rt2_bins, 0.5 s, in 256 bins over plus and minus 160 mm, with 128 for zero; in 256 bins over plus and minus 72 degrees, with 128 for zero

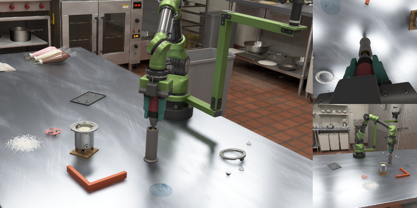R 319 287 161, 1 1 -100, 56 -83 0, 35. Camera 1037 1230 657, -57 -74 -36, -81 59 6

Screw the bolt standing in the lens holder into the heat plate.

0 129 124 192 128 128 128 186
